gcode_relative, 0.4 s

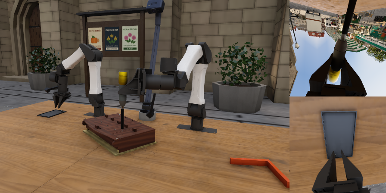R 118 -579 45, 6 -12 -99, 18 -98 13, 20. L 426 58 232, 37 -93 3, 93 37 4, 29. Camera 1119 433 368, -91 -37 -19, -38 93 1

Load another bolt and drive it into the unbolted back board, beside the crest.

T1 G91 G1 X-25.2 Y4.8 Z-14.1 A3.7 B3.1 C-2.1 S19.5
T2 G91 G1 X0.0 Y0.0 Z0.0 A0.0 B0.0 C0.0 S24.3
